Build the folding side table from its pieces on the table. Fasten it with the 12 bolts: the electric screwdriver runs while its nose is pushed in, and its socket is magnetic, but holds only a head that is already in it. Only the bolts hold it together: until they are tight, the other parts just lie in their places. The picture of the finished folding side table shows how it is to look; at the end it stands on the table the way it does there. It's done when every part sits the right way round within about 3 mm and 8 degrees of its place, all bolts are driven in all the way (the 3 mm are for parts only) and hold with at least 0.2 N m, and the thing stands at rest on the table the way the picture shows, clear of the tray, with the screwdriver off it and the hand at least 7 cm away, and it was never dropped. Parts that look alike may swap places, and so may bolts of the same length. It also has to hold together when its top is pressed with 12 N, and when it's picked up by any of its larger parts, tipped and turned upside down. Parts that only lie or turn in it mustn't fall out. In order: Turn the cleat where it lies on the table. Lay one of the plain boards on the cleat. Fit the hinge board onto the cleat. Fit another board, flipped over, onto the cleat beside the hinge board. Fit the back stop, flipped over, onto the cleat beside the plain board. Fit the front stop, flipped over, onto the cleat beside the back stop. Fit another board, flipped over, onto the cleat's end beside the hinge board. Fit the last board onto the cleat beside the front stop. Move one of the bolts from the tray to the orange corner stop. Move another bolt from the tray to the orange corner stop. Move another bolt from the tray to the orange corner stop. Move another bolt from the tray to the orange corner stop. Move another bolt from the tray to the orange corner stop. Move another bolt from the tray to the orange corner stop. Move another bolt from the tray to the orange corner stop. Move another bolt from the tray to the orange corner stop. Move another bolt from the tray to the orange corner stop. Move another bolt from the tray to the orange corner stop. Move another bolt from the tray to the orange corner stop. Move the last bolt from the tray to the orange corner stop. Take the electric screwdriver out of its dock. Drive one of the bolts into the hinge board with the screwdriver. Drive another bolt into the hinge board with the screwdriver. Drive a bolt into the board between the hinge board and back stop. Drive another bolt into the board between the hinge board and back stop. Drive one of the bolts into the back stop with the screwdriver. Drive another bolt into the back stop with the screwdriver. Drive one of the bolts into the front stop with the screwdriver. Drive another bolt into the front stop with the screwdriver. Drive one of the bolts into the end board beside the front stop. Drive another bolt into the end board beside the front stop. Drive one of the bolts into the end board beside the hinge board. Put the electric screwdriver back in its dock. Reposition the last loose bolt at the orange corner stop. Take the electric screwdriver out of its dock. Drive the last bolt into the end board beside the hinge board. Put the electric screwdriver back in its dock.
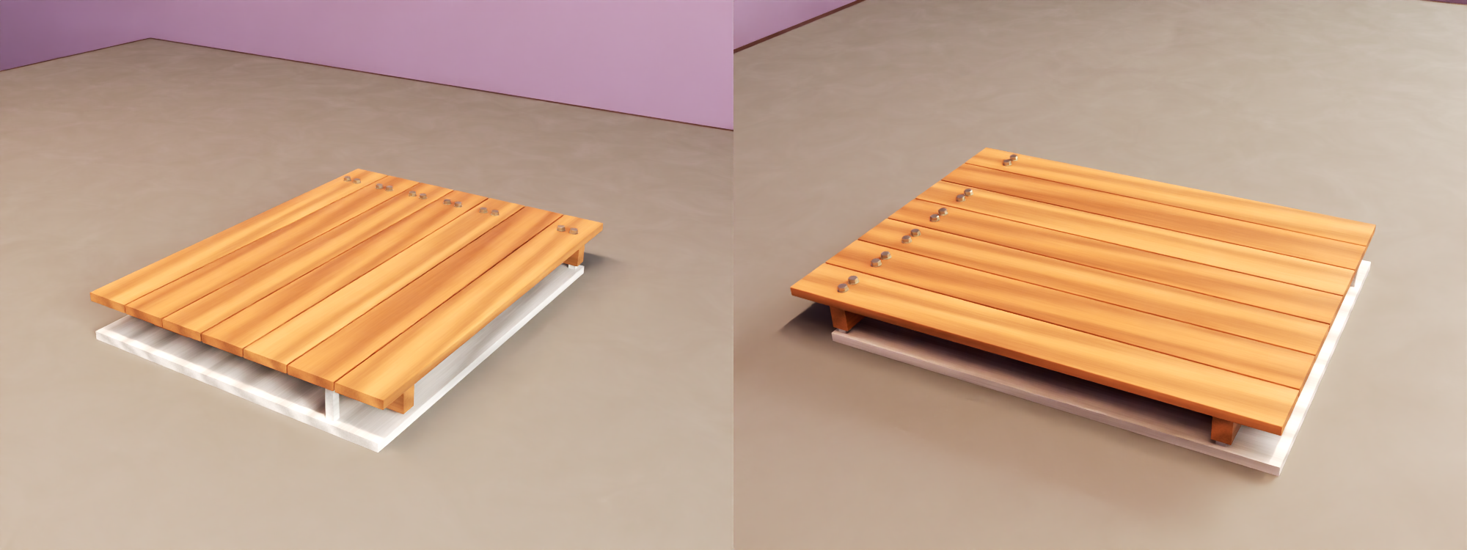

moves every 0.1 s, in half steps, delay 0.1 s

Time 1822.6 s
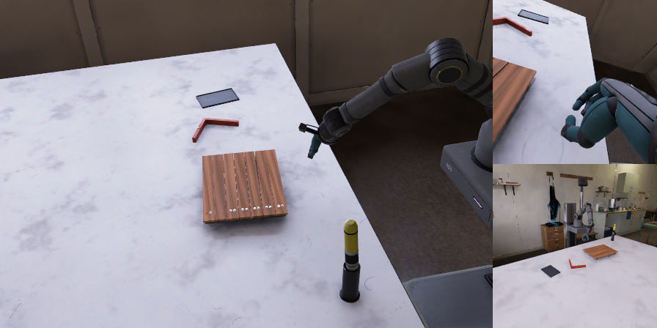C538 R531747579461592497519512597004t515527590i515552592m506536562e605655536

R524428440493460488500
R528426434493456488500
R529428432491454491500
R531430430491452491500
